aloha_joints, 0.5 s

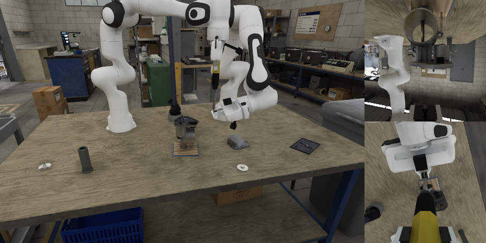R joints 29 8 24 97 -3 76 -12, 436 110 1181, 0 0 -100, 91 -42 0, 30. L joints 6 9 3 143 77 79 29, 438 123 963, -25 -93 -28, 97 -26 0, 4. Camera 1310 -239 1325, -89 20 -40, 22 98 -1
[0.098, 0.158, 0.044, 2.489, 1.337, 1.375, 0.504, 0.05, 0.509, 0.133, 0.414, 1.684, -0.054, 1.332, -0.201, 0.38]

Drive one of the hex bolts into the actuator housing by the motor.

[0.093, 0.167, 0.043, 2.486, 1.343, 1.390, 0.493, 0.07, 0.509, 0.129, 0.414, 1.709, -0.053, 1.310, -0.201, 0.00]
